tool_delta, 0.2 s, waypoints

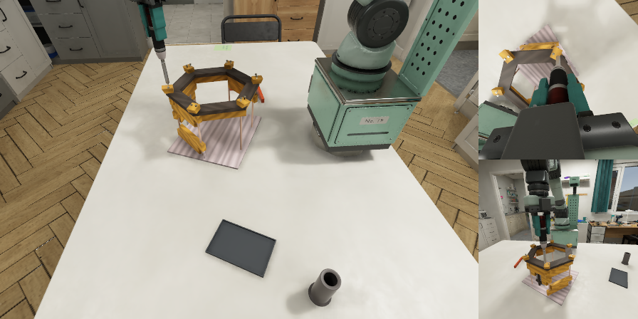R -216 228 679, 0 100 0, -75 0 66, 30. Camera 584, -1 72 70, 100 1 0

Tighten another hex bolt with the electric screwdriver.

R500500506500500500470
